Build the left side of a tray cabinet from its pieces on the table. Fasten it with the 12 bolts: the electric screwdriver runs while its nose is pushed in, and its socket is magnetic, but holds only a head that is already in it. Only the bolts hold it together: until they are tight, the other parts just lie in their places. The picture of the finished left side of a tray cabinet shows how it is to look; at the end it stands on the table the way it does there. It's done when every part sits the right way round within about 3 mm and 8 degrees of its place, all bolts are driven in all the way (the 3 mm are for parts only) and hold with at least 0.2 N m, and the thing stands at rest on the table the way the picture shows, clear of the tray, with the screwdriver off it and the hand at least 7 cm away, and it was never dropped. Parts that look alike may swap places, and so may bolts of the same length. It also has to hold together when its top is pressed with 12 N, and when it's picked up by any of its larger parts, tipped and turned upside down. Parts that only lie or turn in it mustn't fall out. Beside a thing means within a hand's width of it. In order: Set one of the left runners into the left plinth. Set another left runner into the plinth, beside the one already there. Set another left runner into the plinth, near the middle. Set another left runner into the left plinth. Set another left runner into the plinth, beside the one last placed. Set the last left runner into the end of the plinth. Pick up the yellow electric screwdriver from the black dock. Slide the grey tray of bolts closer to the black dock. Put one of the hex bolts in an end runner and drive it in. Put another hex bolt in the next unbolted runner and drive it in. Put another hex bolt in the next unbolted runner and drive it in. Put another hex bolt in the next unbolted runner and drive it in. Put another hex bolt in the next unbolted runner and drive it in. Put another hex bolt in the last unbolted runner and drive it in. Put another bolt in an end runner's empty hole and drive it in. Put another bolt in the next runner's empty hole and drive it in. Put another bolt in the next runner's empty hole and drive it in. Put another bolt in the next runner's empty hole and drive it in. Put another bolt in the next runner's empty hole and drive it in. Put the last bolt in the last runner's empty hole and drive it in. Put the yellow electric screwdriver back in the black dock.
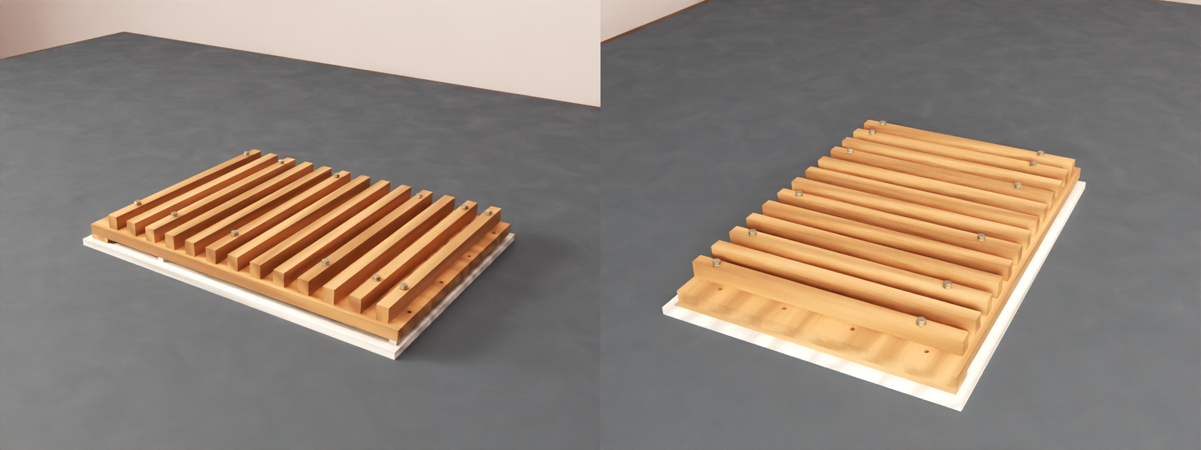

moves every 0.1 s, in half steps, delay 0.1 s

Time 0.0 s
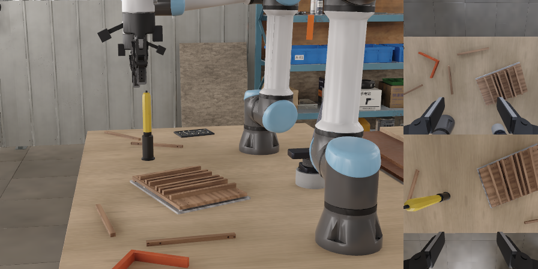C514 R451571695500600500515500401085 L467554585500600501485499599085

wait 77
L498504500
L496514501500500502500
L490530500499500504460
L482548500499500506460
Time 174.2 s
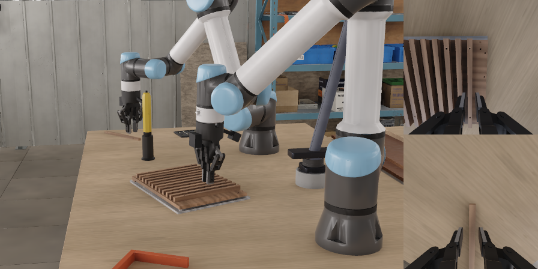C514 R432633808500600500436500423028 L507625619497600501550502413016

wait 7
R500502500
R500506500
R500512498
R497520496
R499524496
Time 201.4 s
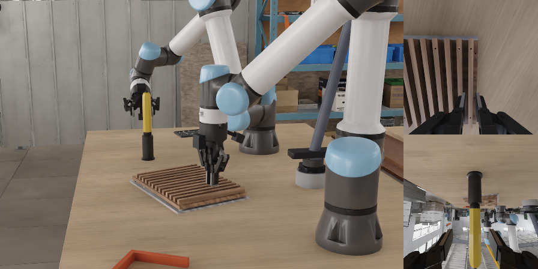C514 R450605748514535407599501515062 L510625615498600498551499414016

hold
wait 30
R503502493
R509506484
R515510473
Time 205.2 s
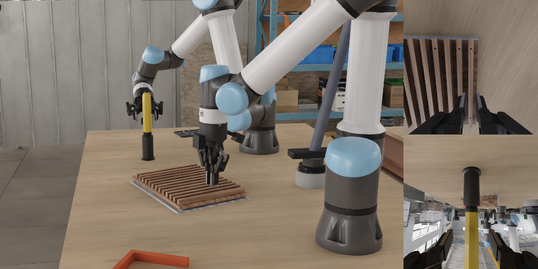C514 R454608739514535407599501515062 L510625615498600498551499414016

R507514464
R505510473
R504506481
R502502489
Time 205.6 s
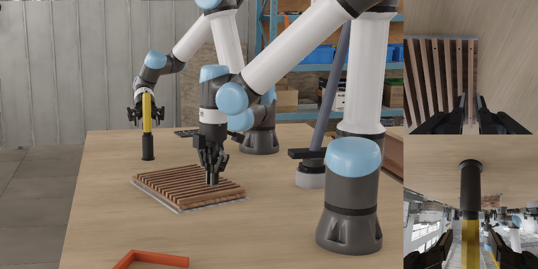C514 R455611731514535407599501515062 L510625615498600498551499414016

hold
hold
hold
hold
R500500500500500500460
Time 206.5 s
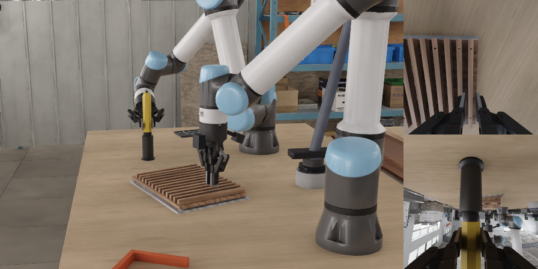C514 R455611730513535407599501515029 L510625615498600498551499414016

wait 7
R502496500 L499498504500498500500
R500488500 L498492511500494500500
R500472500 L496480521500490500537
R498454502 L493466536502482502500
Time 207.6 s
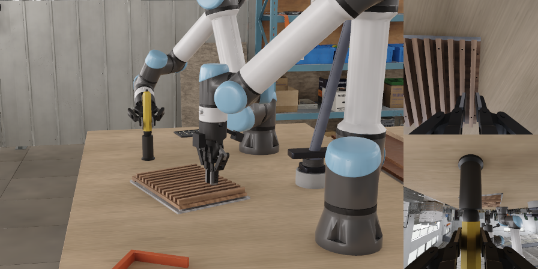C514 R456609730514535407599501515029 L509624617498600498553499415016

R498438502 L490452555502474500500
R498426502 L485440568502468500500
R506426497 L482434575502466500500
R514430489 L482432577502464500500
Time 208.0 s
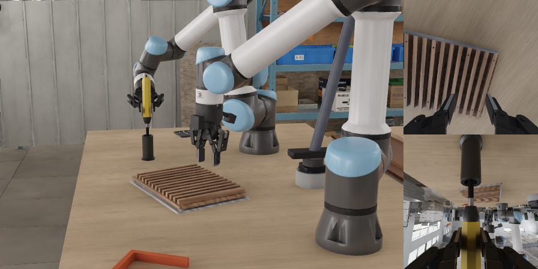C514 R456595730513536408599501515029 L507612629498600498570500428053

R526446479498496498500 L482432577502464500500
R542462465 L481430581502464500500
R558480454498496500500 L481430581502464500500
R571494445498494500500 L483430579504462499500
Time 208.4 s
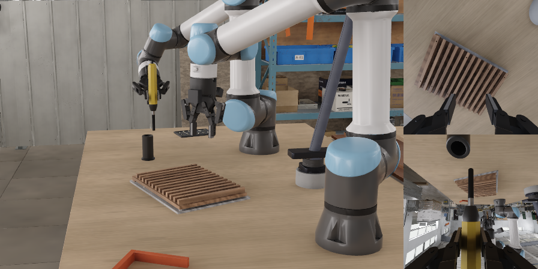C514 R463585724515535408599500516029 L503597647498600498587501450053

R578504442500492500500 L482430577504462499500
R581506437500492500500 L482430577502464498500
R574506441500494500500 L485430578502464498500
R566506450500496500500 L483432579502464500500
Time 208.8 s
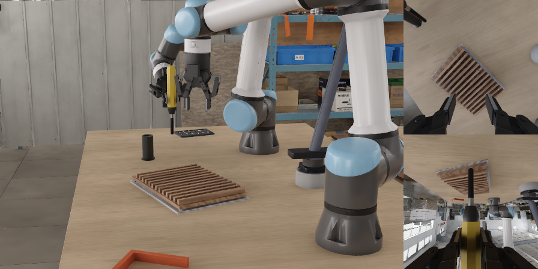C514 R480586711520535408598501522029 L499582664499600499597501477053

R552504463500496500500 L480432577502464500500
R534502477 L480432577502464500500
R520500488 L481430579502464500500
R507498495 L481430579502464498500
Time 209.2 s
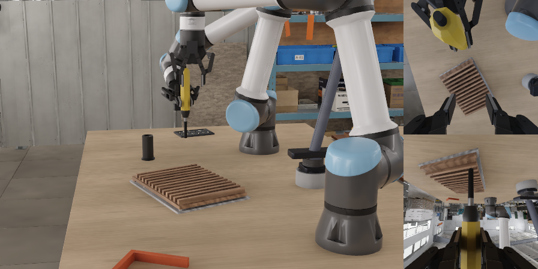C514 R490587703522535409597501524029 L495566681499600499600501505053

L480436575502464498500
L484442572502466500500
L486452562502472500500
L489466549502478498500
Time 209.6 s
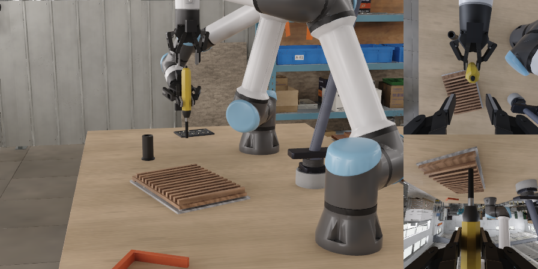C514 R491587703522535409597501524029 L492552697499600500595501531053

L492482532502484498500
L494494520502490500500
L495502507
hold
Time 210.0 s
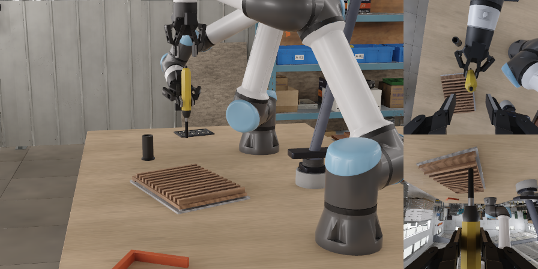C514 R491587703522535409597501524029 L490548703500600500591500541053

hold
L500498500
hold
hold
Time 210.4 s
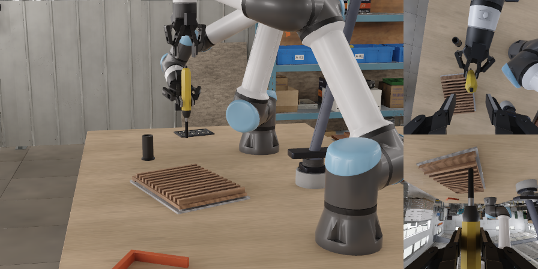C514 R491587703522535409597501524029 L490548704500600501591500541053

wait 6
L500502500
L500508500500508500500
L502516500500518498500
L500528502500528498500
L498540502500536500500
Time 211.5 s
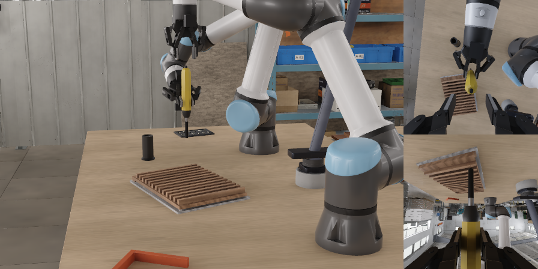C514 R491587703522535409597501524029 L490550703501600501594499535053

L500550502500534500500
L500554500500524500500
L500558500500512500500
L500556500500504502500
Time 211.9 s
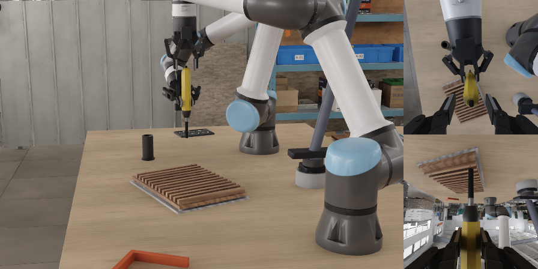C514 R491587703522535409597501524029 L490561704502600500599498512053

L500542502
L500526500
L500512500
hold
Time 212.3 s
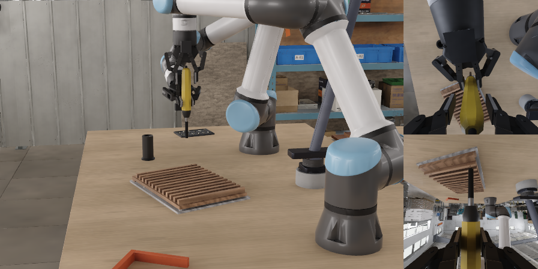C514 R491587703522535409597501524029 L490570704501600500599499510053

hold
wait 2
L500502500
L502506500
L502508500
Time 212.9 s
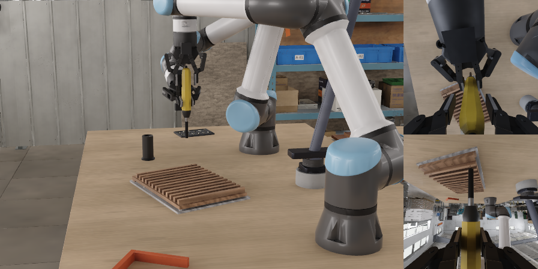C514 R491587703522535409597501524029 L490571704501600500599499510053

L500506500
L500506500
L500506502
L500500500
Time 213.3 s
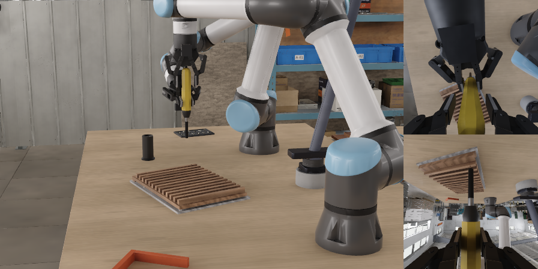C514 R491587703522535409597501524029 L490572704501600500599499510053

hold
hold
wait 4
L500500502500500500460
L500500502500500500460
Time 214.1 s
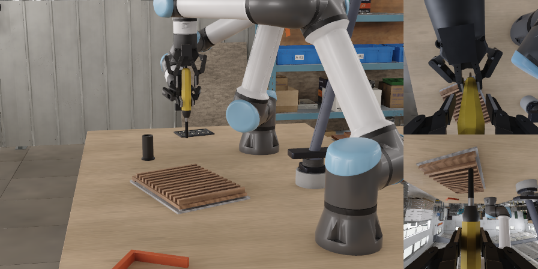C514 R491587703522535409597501524029 L490572704501600500599499510053

L502500500500500500460
L502500500500502500490
L500500500500502500490
L500502500500500498490
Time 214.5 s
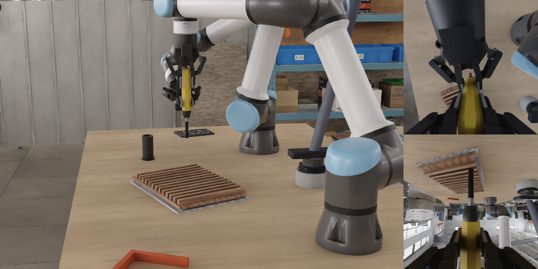C514 R491587703522535409597500523029 L490572704500600500599500510029

hold
hold
hold
hold
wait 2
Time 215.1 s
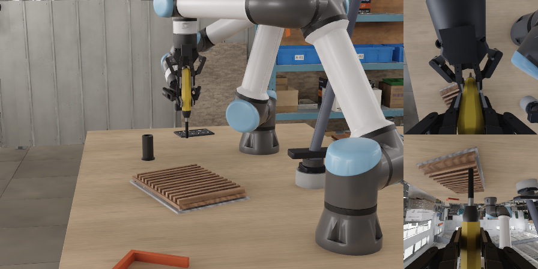C514 R491587703522535409597500523029 L490572704501600500599499511029

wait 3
R500500500500498502523
hold
R500500500500498500500 L500498500
R500500500
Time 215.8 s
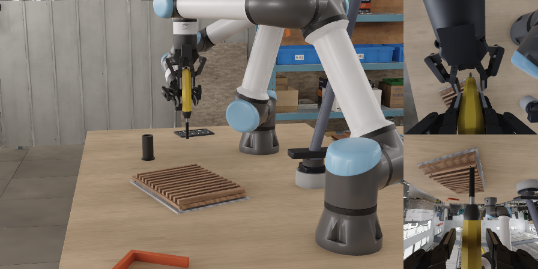C514 R490587703522535409597501523051 L490573704501600500599499510029

hold
hold
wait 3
R499498504
R498496513
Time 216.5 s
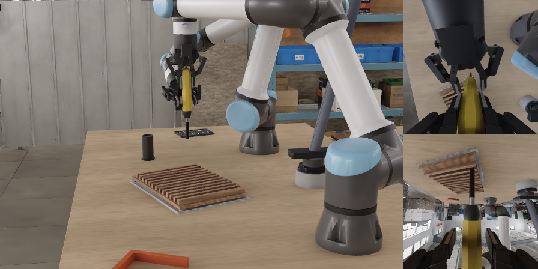C514 R490587703522535409597500524052 L490573704501600500599499510029

R495492525
R491486538
R488482551502500502500
R483476560505498505478
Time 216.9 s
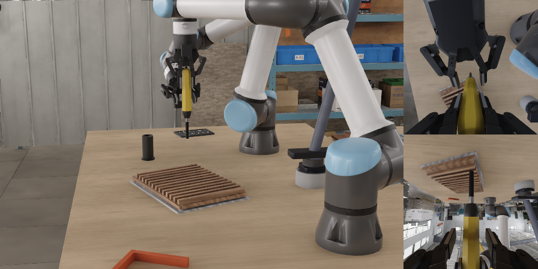C514 R489585708522535409597501524052 L490573704501600500599499510029

R479476559512494512500 L502498498
R476480554522492520500 L502498491500498500500
R470482545532486530500 L506496476500490500500
R467484539540482537500 L510496459500482500500
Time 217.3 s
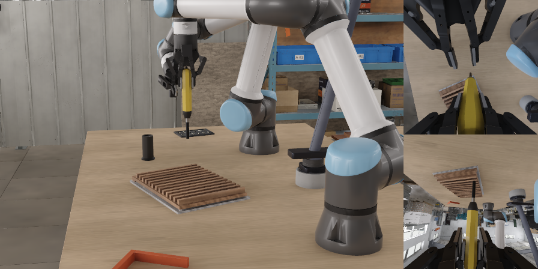C514 R485580721521546413596507526030 L491572703501600500599499511029

R466484535546478538500 L514496438500472502500
R464482534550474539500 L518496417500464502500
R464482534552472537500 L526496403500460500500
R464482536552470535500 L531494396500456498500
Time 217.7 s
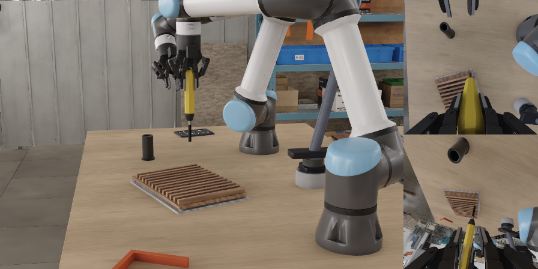C514 R478577729516575436586521546030 L494572690500600501595499530029

R466482535553468532500 L528494395498454498500
R466484535552466528500 L524494395498454500500
R470484532549468523500 L526498395498454500500
R471486530544472518500 L526498395498454500500
